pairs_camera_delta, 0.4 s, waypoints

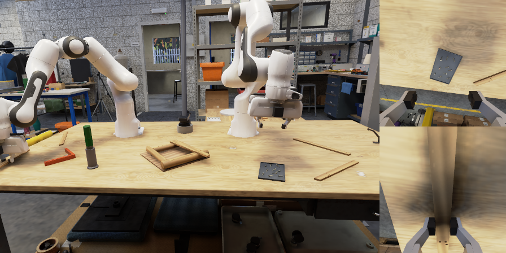R -848 155 1109, 3 97 26, 100 -4 4, 20. L 328 -6 949, -4 96 28, 100 5 -1, 80. Camera 436, -4 -96 -26

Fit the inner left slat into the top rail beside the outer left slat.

R: position x=+27 y=-54 z=+8 rotation rx=+0.5 ry=+6.8 rz=-3.9 grip=-20 | L: position x=-73 y=-2 z=+25 rotation rx=+5.2 ry=-20.2 rz=+11.4
